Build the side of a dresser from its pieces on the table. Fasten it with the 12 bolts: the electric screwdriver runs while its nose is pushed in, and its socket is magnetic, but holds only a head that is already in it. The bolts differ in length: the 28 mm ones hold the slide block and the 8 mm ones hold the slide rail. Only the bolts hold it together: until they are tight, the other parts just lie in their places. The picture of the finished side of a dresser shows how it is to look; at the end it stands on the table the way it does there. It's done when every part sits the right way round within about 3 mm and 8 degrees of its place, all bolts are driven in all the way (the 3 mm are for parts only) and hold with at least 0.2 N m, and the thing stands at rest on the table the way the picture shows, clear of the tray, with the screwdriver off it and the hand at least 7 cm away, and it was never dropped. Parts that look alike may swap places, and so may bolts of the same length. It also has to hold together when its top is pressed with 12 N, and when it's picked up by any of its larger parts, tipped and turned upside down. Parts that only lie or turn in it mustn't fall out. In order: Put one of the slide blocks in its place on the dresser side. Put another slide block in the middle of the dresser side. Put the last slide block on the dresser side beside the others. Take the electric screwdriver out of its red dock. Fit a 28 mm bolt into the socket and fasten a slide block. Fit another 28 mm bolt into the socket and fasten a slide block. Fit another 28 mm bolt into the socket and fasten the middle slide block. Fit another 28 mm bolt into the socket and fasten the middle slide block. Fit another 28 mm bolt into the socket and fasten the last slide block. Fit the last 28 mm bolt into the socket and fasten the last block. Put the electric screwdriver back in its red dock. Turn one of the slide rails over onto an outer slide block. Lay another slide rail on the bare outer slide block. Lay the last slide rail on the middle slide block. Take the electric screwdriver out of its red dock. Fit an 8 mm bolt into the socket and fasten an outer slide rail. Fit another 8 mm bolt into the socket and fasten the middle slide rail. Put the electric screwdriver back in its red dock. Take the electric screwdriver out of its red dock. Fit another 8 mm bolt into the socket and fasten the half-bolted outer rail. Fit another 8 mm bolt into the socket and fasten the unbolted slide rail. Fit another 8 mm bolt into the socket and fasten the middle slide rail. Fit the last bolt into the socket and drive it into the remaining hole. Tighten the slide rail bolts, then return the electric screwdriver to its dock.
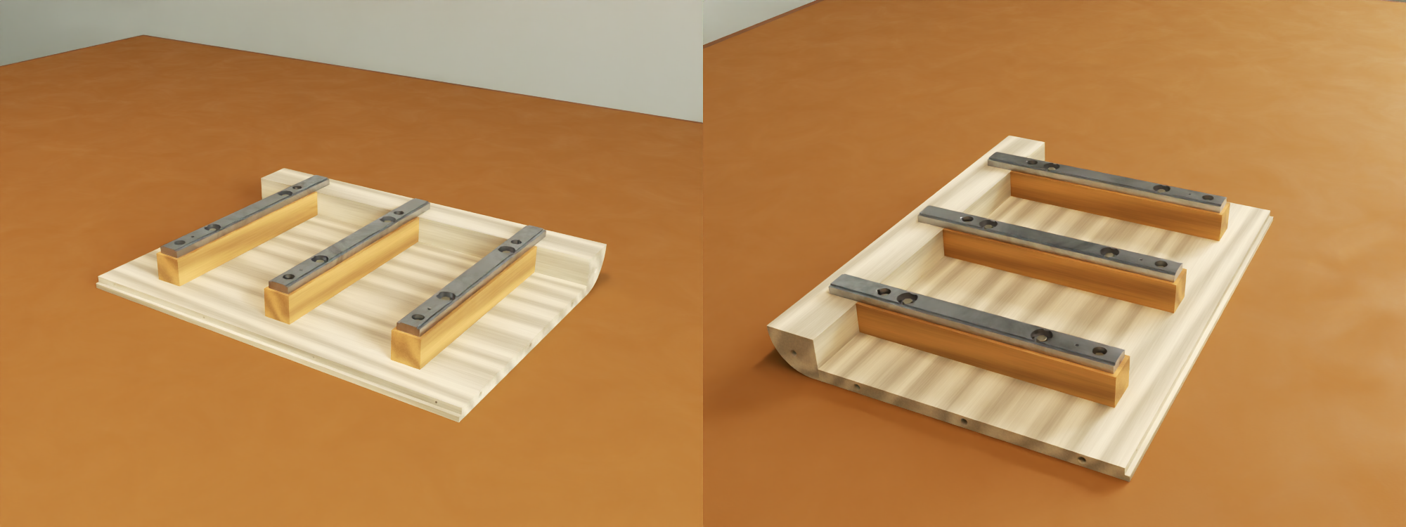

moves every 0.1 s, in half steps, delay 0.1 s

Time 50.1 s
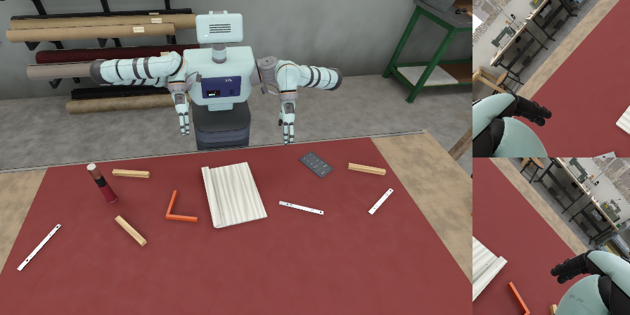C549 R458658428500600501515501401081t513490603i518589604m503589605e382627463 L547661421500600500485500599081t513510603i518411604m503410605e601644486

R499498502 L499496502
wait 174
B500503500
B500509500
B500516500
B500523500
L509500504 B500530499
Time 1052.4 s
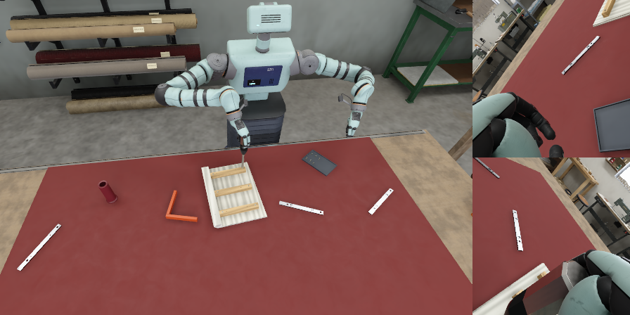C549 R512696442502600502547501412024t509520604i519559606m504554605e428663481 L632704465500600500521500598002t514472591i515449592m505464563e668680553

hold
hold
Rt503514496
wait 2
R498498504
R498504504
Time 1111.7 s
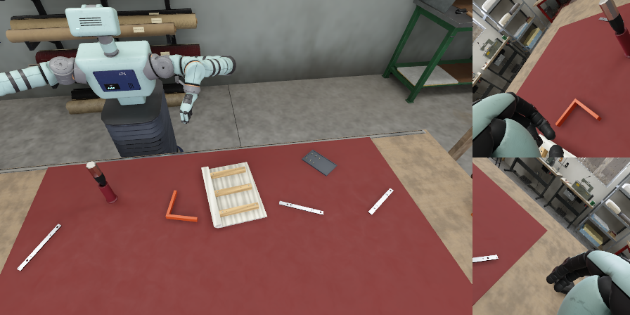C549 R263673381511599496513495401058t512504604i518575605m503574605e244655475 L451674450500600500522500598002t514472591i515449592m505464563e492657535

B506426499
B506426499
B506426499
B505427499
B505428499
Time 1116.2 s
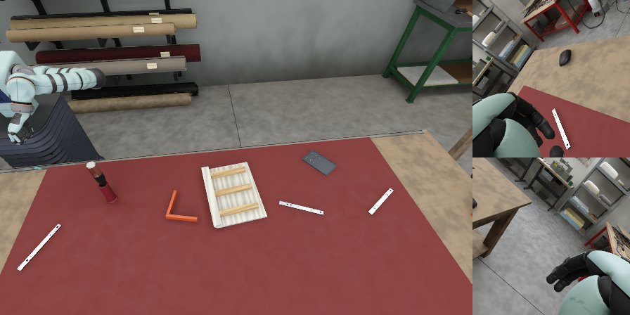C549 R120673353511599496512495401058t512504604i518575605m503574605e098655447 L308674419500600500522500598006t514474591i515447592m505463563e347657503

L510526474500478504500t500505500
L512532464500470504500t500502499i500499500
L514536458498466504500
L513540457498464505500
L513542457498464505500
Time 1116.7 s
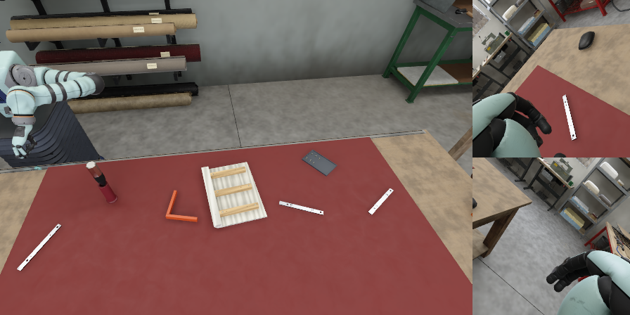C549 R120673353511599496512495401058t512504604i518575605m503574605e098655447 L311683409497600500497500600016t514481590i514441591m505463563e346661497

L513542457497464503500
L510540454497464503500
L509540451496464505500
L510540454494464504500
L513540457495464502500
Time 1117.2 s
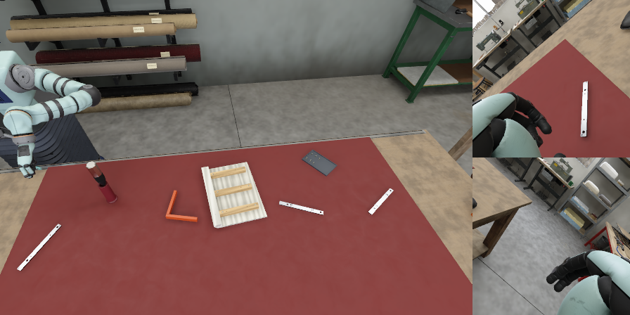C549 R120673353511599496512495401058t512504604i518575605m503574605e098655447 L314696395492600495460501592016t514481590i514441591m505463563e342671484

L516540459497464503500
L517538457497464503500
L515540456495464502500
L511540457492464503500
L508542458495464502500
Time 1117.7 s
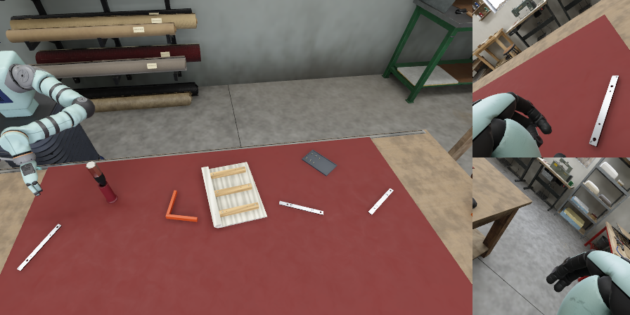C549 R120673353511599496512495401058t512504604i518575605m503574605e098655447 L318707383491599490435502576016t514481590i514441591m505463563e337677475

L508544458495464502500
L509544456493462501500
L509544456493464501500
L511542457494466499500
L512538464496468500500
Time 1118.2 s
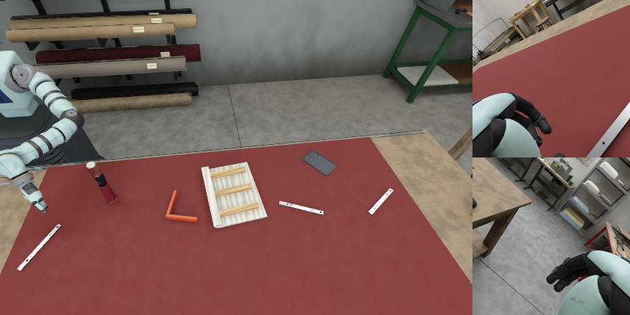C549 R120673353511599496512495401058t512504604i518575605m503574605e098655447 L321719370493598483413503550016t514481590i514441591m505463563e327685463

L510536474496476500500
L507532484496484500500
L505524494
L502514501498498499500
hold
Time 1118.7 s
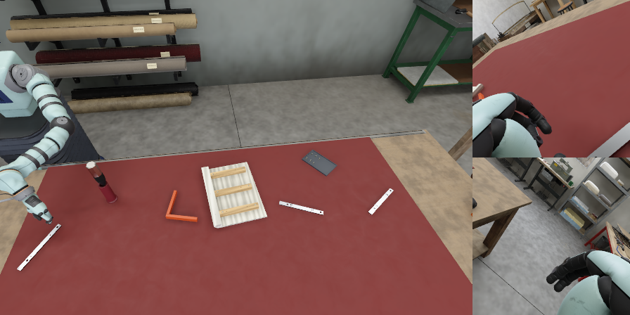C549 R119673353511599496512495401058t512504604i518575605m503574605e098654447 L323728364496598480406503535016t514481590i514441591m505463563e318688456

hold
hold
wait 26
L501502503
L501510503
L498522504
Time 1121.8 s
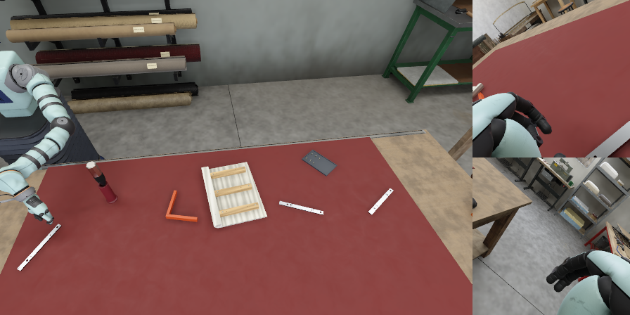C549 R119673353511599496512495401058t512504604i518575605m503574605e098654447 L323730364496598480406504535016t514481590i514441591m505463563e318689456

L498536504
L500546504500498500500
L503546503
L501542503
L501532503
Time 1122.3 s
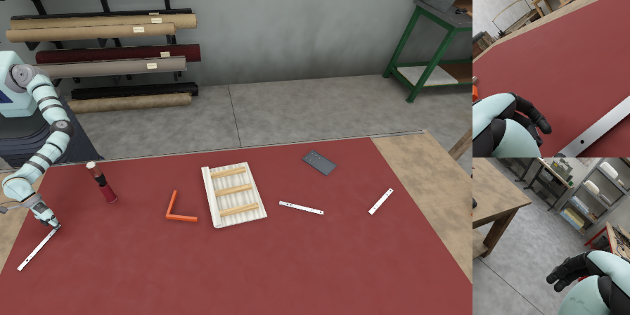C549 R119673353511599496512495401058t512504604i518575605m503574605e098655447 L323741364496598480406504534016t514481590i514441591m505463563e316693456

L501524503
L501518503
L502514505
L500510504
L501504503
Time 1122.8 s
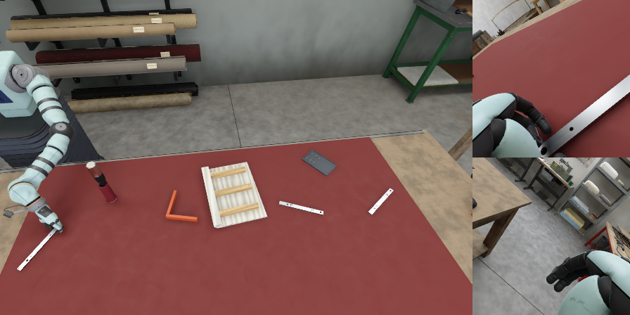C549 R119673353511599496512495401058t512504604i518575605m503574605e098654447 L323748364496598480406504534016t514481590i514441591m505463563e314695456

hold
Lt500500501
hold
Lt500498501i500501500
Lt500498500i500502500m500500499
Lt500495499i500505499m500500497
Lt501492498i501507497
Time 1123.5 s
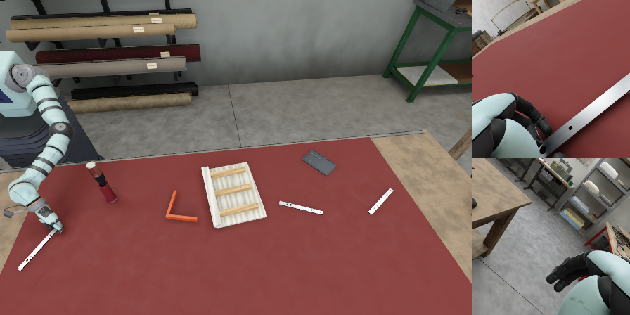C549 R119673353511599496512495401058t512504604i518575605m503574605e098655447 L323748364496598480406504534014t514480590i514442591m505463562e313696456

Lt501492498i501507497m500500497
Lt501494499i501505499m500500497
Lt500498500i500502500
Lt500496500i500503500m500500497
Lt500497499
Lt501494499i501506499m500500497
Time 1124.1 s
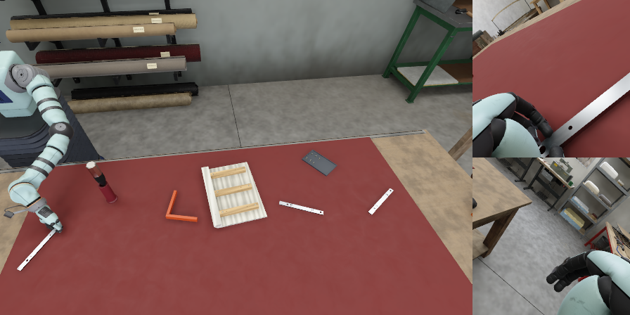C549 R119673353511599496512495401058t512504604i518575605m503574605e098655447 L323748364497598480406504534005t515473589i515448590m505463556e313696456

Li501506498
Lm500500498
Lt500493498i501507498m500499498
hold
Li501507497
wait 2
L501496503502500501500
L500492504504500500500
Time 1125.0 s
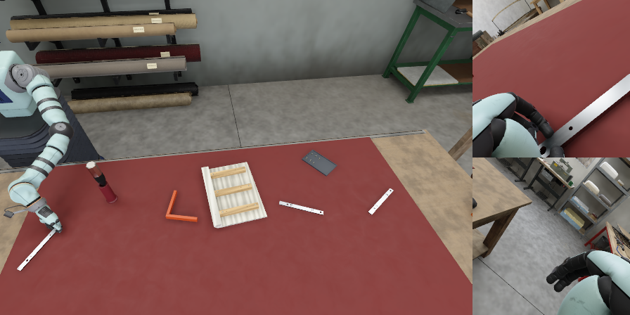C549 R119673353511599496512495401058t512504604i518575605m503574605e098655447 L323748364497598480406504534005t515473590i515448591m505462553e313696456

L498484510505500498500
L496480523505500498500t501493497
L495484540503500497500
L493490554
L491492564e538508543
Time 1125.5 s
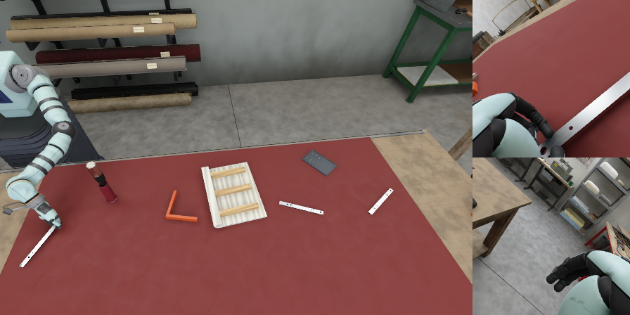C549 R119673353511599496512495401058t512504604i518575605m503574605e098654447 L323745369498599484406504534005t515473590i515448591m505462553e316696459

L488494569502500501500
L490496570
L490496570
L490498570
L488498569e527500543
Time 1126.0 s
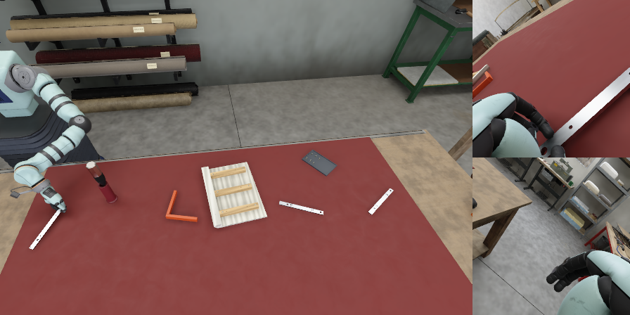C549 R119673353511599496512495401058t512504604i518575605m503574605e098654447 L320744387499599484406504534005t515473590i515448591m505462553e327699473

L489496568
L489496568t499493496
L491498568
L494498567
L491498568
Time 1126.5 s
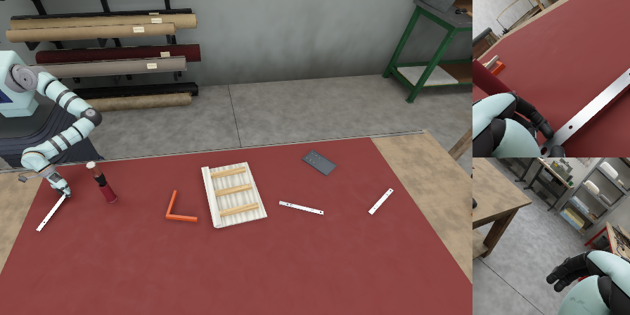C549 R120673353511599496512495401058t512504604i518575605m503574605e098654447 L317744405499599484406504534005t515473590i515448591m505462553e334698486

L490498566t500494497
L492498562e517486534
L494498552
L493500534
L496502518499500502500
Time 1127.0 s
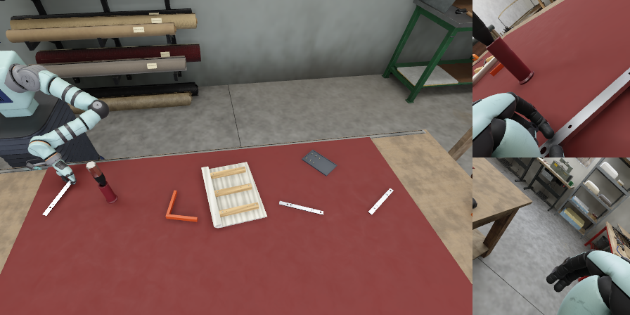C549 R120673353511599496512495401058t512504604i518575605m503574605e098655447 L315744422499599484406504535004t515472590i515448591m505462553e340696497

L499508508495500502500
L501510503494500504500
L499508502495500502500
L499504502496500500500
hold
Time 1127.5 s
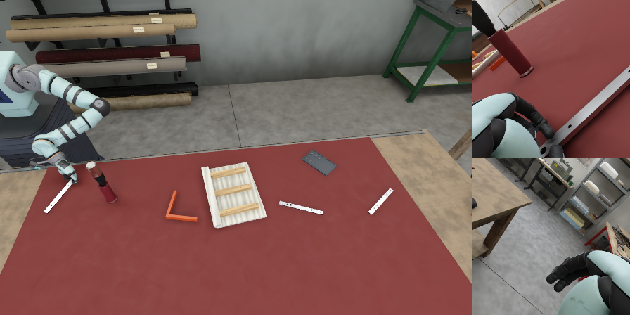C549 R120673353511599496512495401058t512504604i518575605m503574605e098655447 L315747424497598480406504534004t515472589i515448591m505462553e340696500

Lt500497499i501504498
Lt500499500i500501500
Lt500501500i500499500
Lt500502500i500498500
L501498503t500503500i500497499
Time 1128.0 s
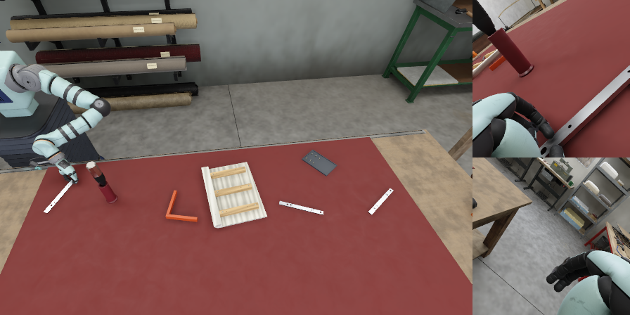C549 R120673353511599496512495401058t512504604i518575605m503574605e098655447 L315747424497598480406504534005t515473590i515448591m505462553e340696500

Lt500504501i500497500
Lt499506500i499495500m500501503
Lt499505501m500501506
Lm500502506
Lm500500505
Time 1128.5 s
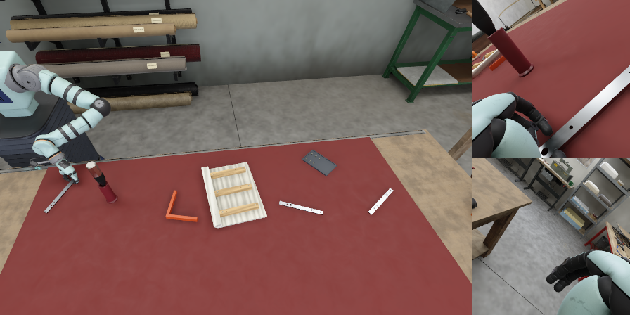C549 R120673353511599496512495401058t512504604i518575605m503574605e098655447 L315747424497598480406504534013t514479590i514442591m505463555e340696500

Lt500501500i500499500m500500504
Lm500499503
hold
hold
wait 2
L499494502
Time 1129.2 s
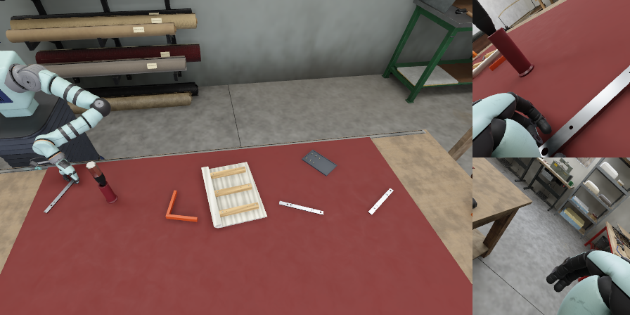C549 R120673353511599496512495401058t512504604i518575605m503574605e098655447 L315747424497598480406504534016t514480590i514441591m505463562e340696500

L501490503
L502478501
L500460500
L497444501
L497430501
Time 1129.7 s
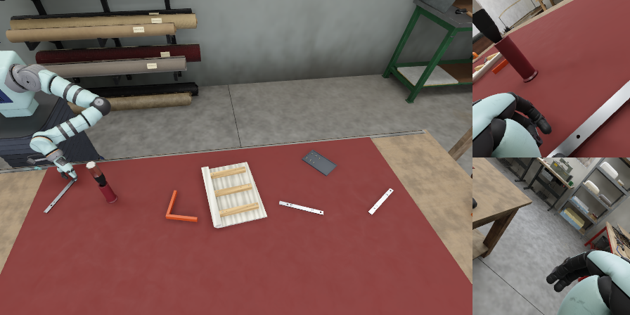C549 R120673353511599496512495401058t512504604i518575605m503574605e098655447 L315741424497598479406504534016t514480590i514441591m505463562e341694500

L499430502
L499446502
L501466503
hold
hold
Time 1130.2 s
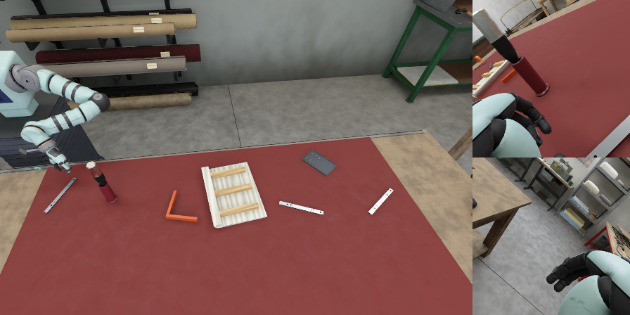C549 R120673353511599496512495401058t512504604i518575605m503574605e098655447 L314728424497598479406504534016t514480590i514441591m505463562e343687498

hold
hold
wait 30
B500502500
B499507500
B498515501
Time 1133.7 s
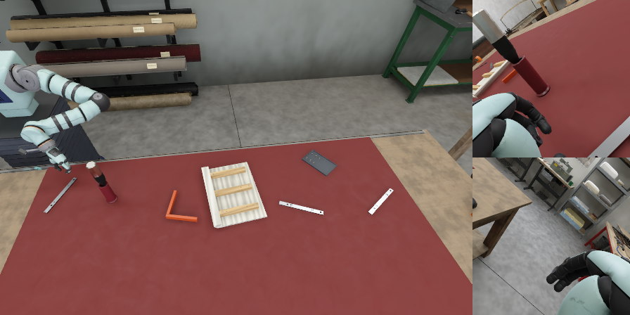C549 R120674353511599496512495401058t512504604i518575605m503574605e098655447 L315728424497598480406504534016t514480590i514441591m505463562e343687498

L505498502 B496524501
B495533501
B494540502
B493547503
B492553503
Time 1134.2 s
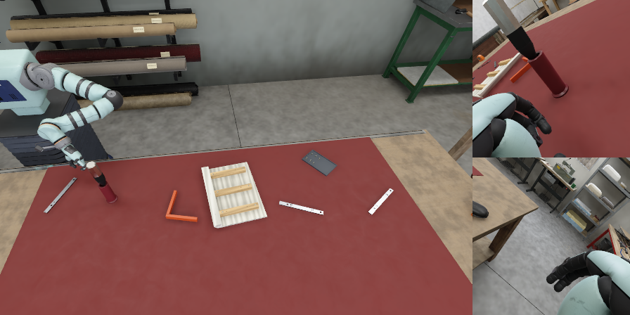C549 R138673357511599496513495401058t512504604i518575605m503574605e113654450 L332728429497598480406504534016t514480590i514441591m505463562e358687503

B491558502
B491562502
B490566503
B490568504
B490568503
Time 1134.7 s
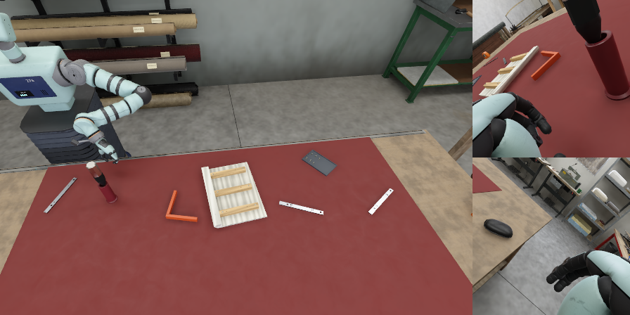C549 R172673366511599497514495401058t512504604i518575605m503574605e145654458 L366728439497598480406504533016t514480590i514441591m505463562e390687513

B490568503
B490567503
B490565503
B490561503
B491555503
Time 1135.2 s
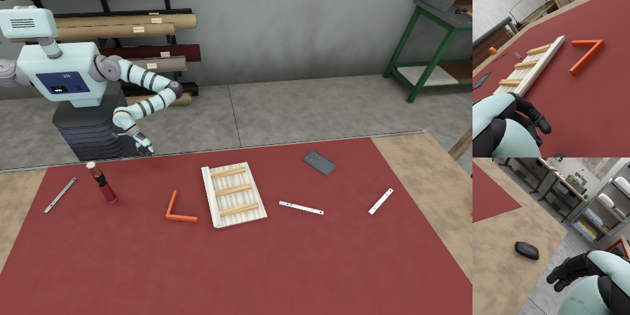C549 R210673375511599497515495401058t512504604i518575605m503574605e182655467 L403728451497598480405504532016t514480590i514441591m505463562e426687525

L497496503500500500500 B493550502
B494544502
B495536502
B496528501
B497520501
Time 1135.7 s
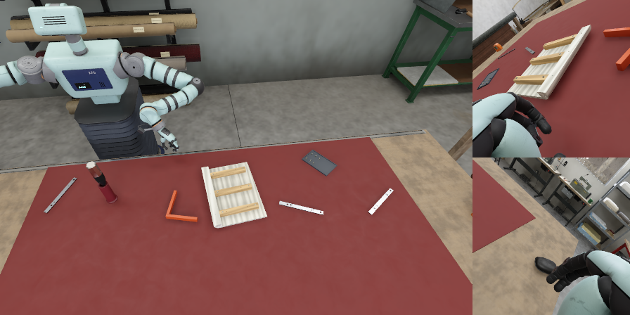C549 R235673382511599497516495401058t512504604i518575605m503574605e208655474 L427728459497598480405503531016t514480590i514441591m505463562e451687534

B498512500
hold
hold
hold
hold
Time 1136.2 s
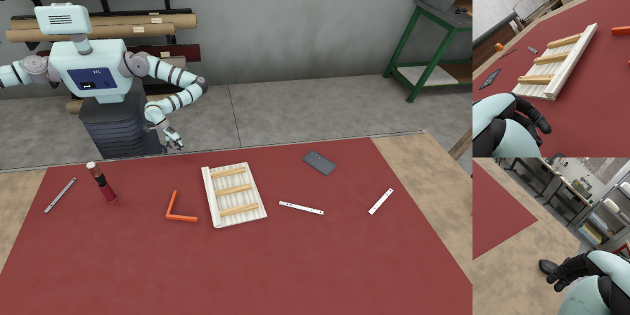C549 R239673383511599497516495401058t512504604i518575605m503574605e214655476 L431728461497598480405504531016t514480590i514441591m505463562e457687536

hold
hold
hold
hold
hold
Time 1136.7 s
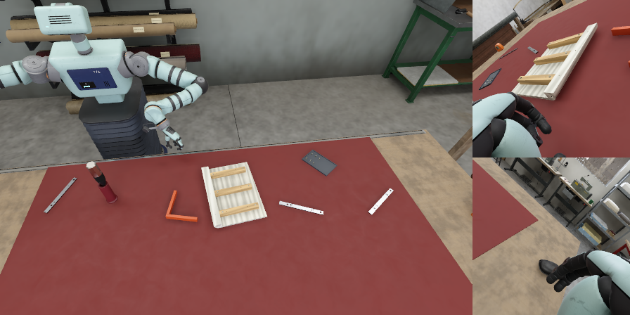C549 R239673383511599497516495401058t512504604i518575605m503574605e214655476 L431728461497598480405504531016t514480590i514441591m505463562e457687536

hold
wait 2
Rt500498500i499503500m500493498
Rt500493500i497508500m500476489
Rt500488499i496512499m501467473
Rt500488499i496511499m502472464
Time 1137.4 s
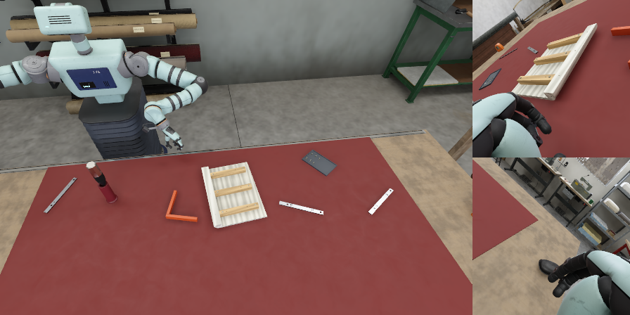C549 R239673383511599497516495401057t512500604i516580605m503558598e214655476 L431728461497598480405504531016t514480590i514441591m505463562e457687536

Rm502486470
hold
Rm500499494
hold
hold
Lt500500501i500499502m500500501
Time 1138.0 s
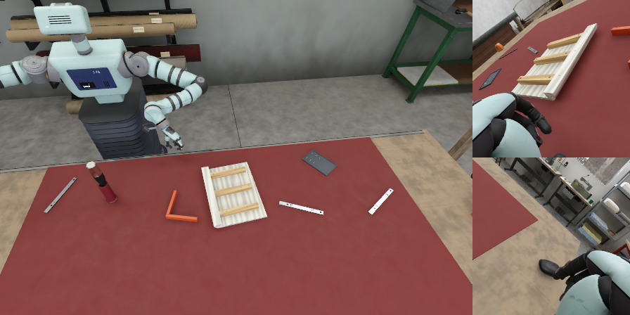C549 R239673383511599497516495401060t512490603i513587604m505537563e214655476 L431728461497598480405504531016t514480590i514441591m505463562e457687536

Lt501504506i500494508m500500509
Lt500514512i501483513m499490527
Lt502525512i504476511m499466539
Lt501524507i504480505m500454532
Lt498517501i505491500m501458516
Li503495499m501475503
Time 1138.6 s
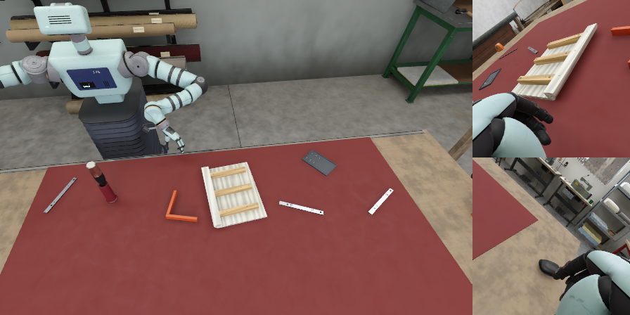C549 R239673383511599497516495401060t512490603i513587604m505537563e214655476 L431728461497598480405504531065t515503605i517415605m504436602e457687536

Li502497499
hold
hold
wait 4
R503498503t501503501i500497501
R510504502500494500500t501508501i500492498
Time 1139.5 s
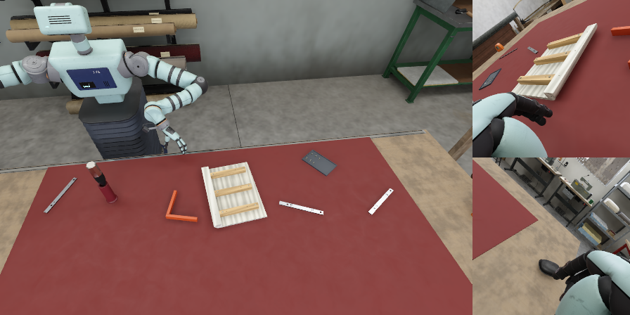C549 R239673383511599497516495401060t512490603i513587604m505537563e214655476 L431728461497598480405504531081t513511603i520411604m505411605e457687536

R523514504501488498500t500510497i499488492
R542532508501480498500t500512491i500489488
R559546511501472498500t499511487i500490488
R569554512502468496500t500511489i501490493
R576558512502464496500t501512493i501490497
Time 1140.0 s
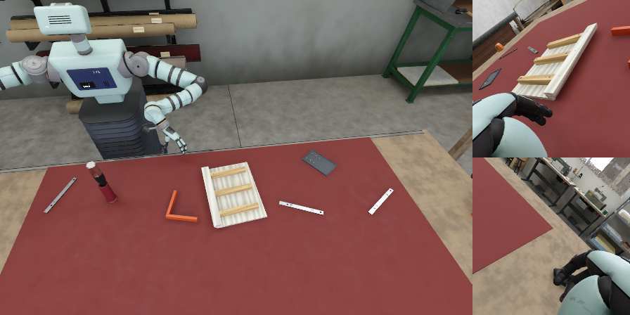C549 R248681384512599499530495405036t513505597i513571594m505537563e214659474 L431728461497598480405504531081t513511603i520411604m505411605e457687536

R578558513502464496500t501511497i501495499
R579558514502464496500t501505499i501495500
R578556513503464497500t500502500i500497500
R574556511503464497500
R572554511502464496500t500501500
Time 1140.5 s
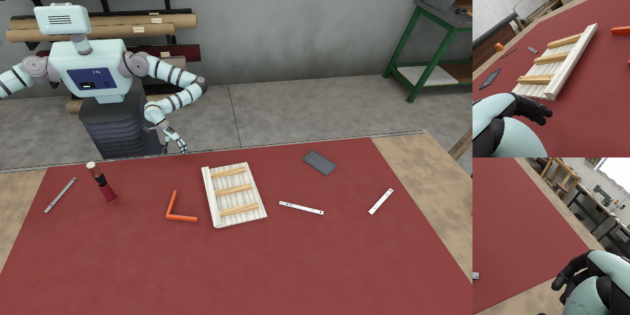C549 R269697387514599506560496420019t514517590i514560591m505537563e221669469 L431728461497598480405504531081t513511603i520411604m505411605e457687536

R574554511503464497500t500499500i500499500
R575554514503464499500t500503499i501495499m500500498
R575554514503464499500t500507498i501492497m500500497
R572556511503464499500t501510497i502490496
R568554509503466499500t500499501i499504501m500500501
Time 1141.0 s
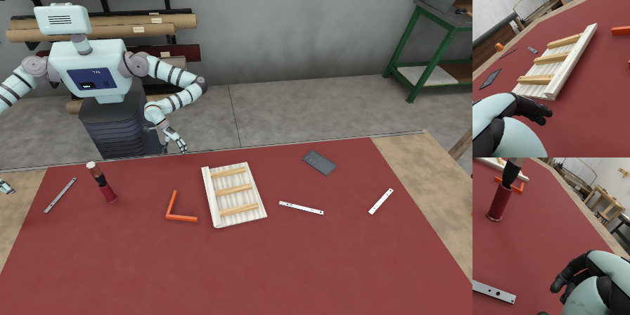C549 R290714390513598514584497446013t514520590i515555590m505537561e235679462 L431728461497598480405504531081t513511603i520411604m505411605e457687536

R553552509503474499500
R538546508500482500500t500495502
R519534506500490500500
R505520504
R499508502
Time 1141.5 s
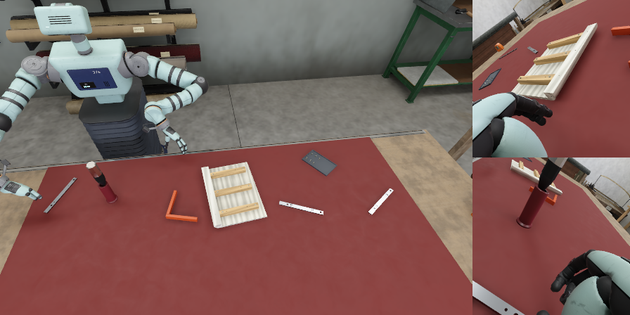C549 R303727391510598519594497466016t514520591i514559591m505537562e250685457 L431728461497598480405504531081t513511603i520411604m505411605e457687536

hold
hold
hold
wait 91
R498494504
R499484502
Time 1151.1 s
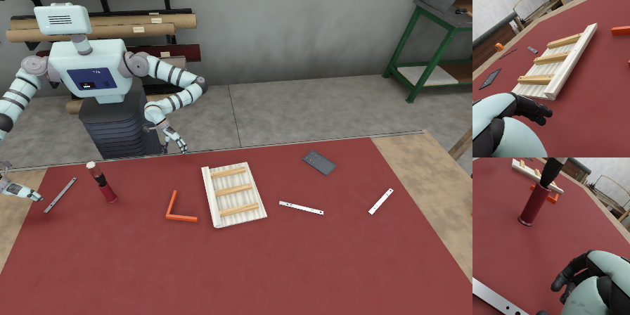C549 R303729391510598519594497465016t514520591i514559591m505537562e251686457 L431728461497598480405504531081t513511603i520411604m505411605e457687536

R498472499
R498468499
R499468502
R499478502
hold
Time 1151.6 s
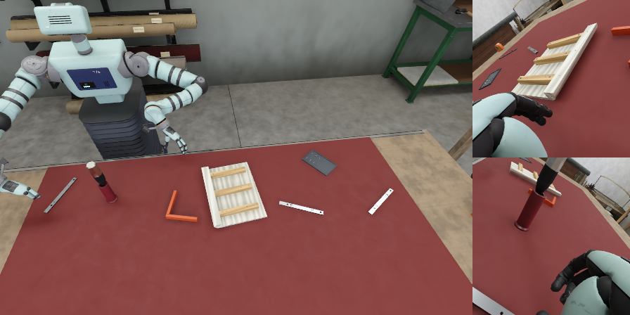C549 R303723391510598519594497465016t514520591i514559591m505537562e250683457 L431728461497598480405504531081t513511603i520411604m505411605e457687536

hold
hold
hold
B501499500
B507494499
B518484499
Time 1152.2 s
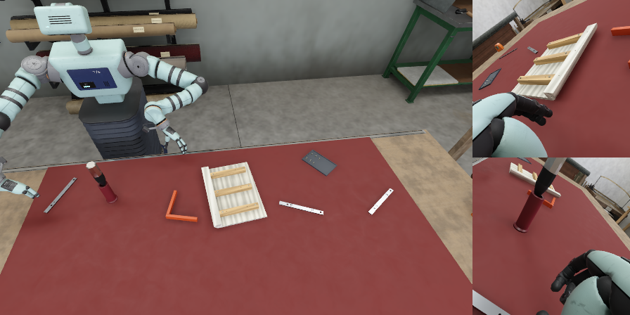C549 R302722390510598518594497465016t514520591i514559591m505537562e249682455 L431728460497598479405504531081t513511603i520411604m505411605e456687534

B528474498
B534469497
B534470497
B528475498
B517485499
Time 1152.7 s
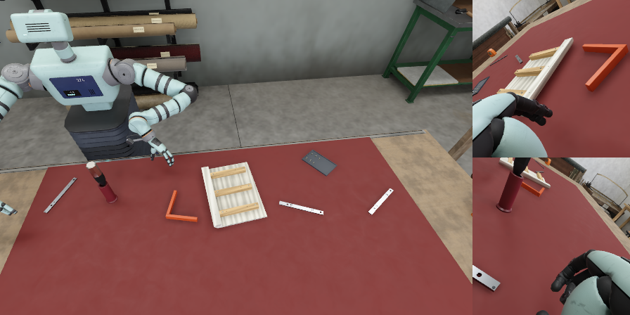C549 R288724371510598519593497465016t514520591i514559591m505537562e239682440 L417728440497598480405504532081t513511603i520411604m505411605e446687518

hold
hold
hold
hold
hold
